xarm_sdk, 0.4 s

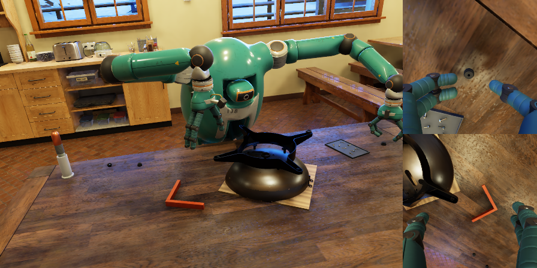R 442 -299 242, 0 0 -100, 42 -91 0, 126, tips 0 -75 145, 12 74 146, -12 74 146. L 473 509 36, 0 0 -100, 97 26 0, 46, tips 0 38 137, 12 -25 131, -12 -25 131. Base. Camera 1197 -618 614, -85 34 -41, 40 91 -8
right.set_servo_cartesian([441.7, -299.4, 242.1, 179.8, 0.0, 24.6])
right.set_gripper_position(850)
right.move_thumb(0.0, -75.3, 145.3)
right.move_index(11.5, 74.4, 146.3)
right.move_middle(-11.5, 74.4, 146.5)
left.set_servo_cartesian([473.4, 509.2, 36.4, -179.8, 0.2, 104.9])
left.set_gripper_position(309)
left.move_thumb(0.0, 37.6, 136.7)
left.move_index(11.5, -25.3, 130.8)
left.move_middle(-11.5, -25.2, 130.9)
base.move(0.0, 0.0, 0.0)

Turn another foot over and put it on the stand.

right.move_thumb(0.0, -75.5, 145.2)
right.move_index(11.5, 73.5, 146.4)
right.move_middle(-11.5, 74.2, 146.6)
left.set_servo_cartesian([472.7, 512.9, 4.5, -179.9, 0.2, 104.9])
left.set_gripper_position(204)
left.move_thumb(0.0, 24.7, 129.4)
left.move_index(11.5, -22.1, 130.1)
left.move_middle(-11.5, -22.5, 130.7)
base.move(-0.1, 0.2, 0.0)
